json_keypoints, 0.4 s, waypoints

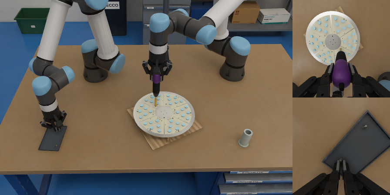R 489 -558 28, 0 -1 -100, 60 -80 1, 5. L 381 -69 254, 1 -1 -100, -11 -99 0, 35. Camera 1305 -138 1034, -71 2 -70, 2 100 0
{"right": {"points": [489.0, -556.9, 148.3, 481.7, -548.2, 28.2, 496.8, -568.3, 28.5]}, "left": {"points": [380.0, -68.2, 373.6, 377.9, -96.2, 253.7, 383.7, -41.6, 253.4]}}

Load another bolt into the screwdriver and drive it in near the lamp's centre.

{"right": {"points": [490.9, -556.9, 148.3, 484.1, -550.2, 28.3, 496.2, -566.3, 28.4]}, "left": {"points": [380.0, -68.2, 374.7, 378.4, -91.3, 254.8, 383.2, -46.4, 254.5]}}
